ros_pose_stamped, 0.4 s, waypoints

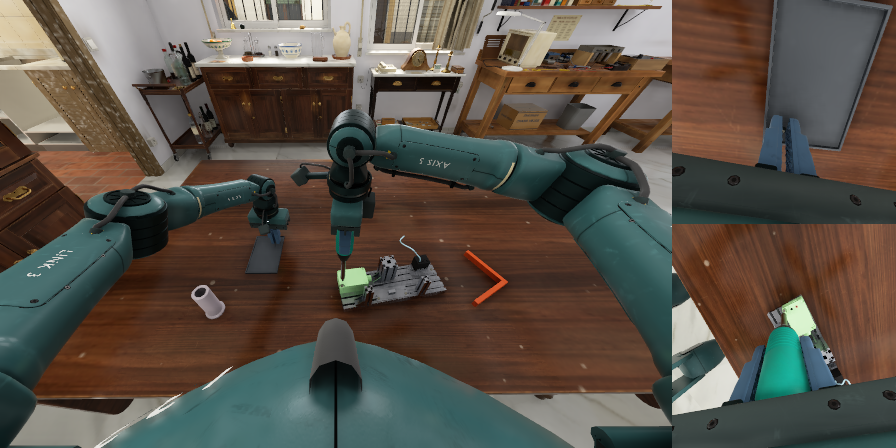R 407 -19 243, 0 1 -100, 100 -9 0, 36. L 599 199 24, 0 0 -100, 9 100 0, 6. Base. Head 0 45. Camera 111 0 585, 71 0 -71, 0 -100 0
right_pose: {position: {x: 0.4069, y: -0.0190, z: 0.2425}, orientation: {x: -0.740, y: -0.673, z: -0.005, w: 0.005}}
right_gripper: {position: 0.0360}
left_pose: {position: {x: 0.5985, y: 0.1994, z: 0.0239}, orientation: {x: -0.046, y: -0.999, z: 0.001, w: 0.002}}
left_gripper: {position: 0.0061}
base: {forward: 0.0000, left: 0.0000, turn_left: 0.000}
head: {pan: -0.001, tilt: 0.787}

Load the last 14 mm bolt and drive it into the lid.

right_pose: {position: {x: 0.4068, y: -0.0189, z: 0.2437}, orientation: {x: -0.740, y: -0.673, z: -0.005, w: 0.005}}
right_gripper: {position: 0.0004}
left_pose: {position: {x: 0.5941, y: 0.2020, z: 0.0250}, orientation: {x: 0.079, y: -0.997, z: 0.001, w: 0.002}}
left_gripper: {position: 0.0038}
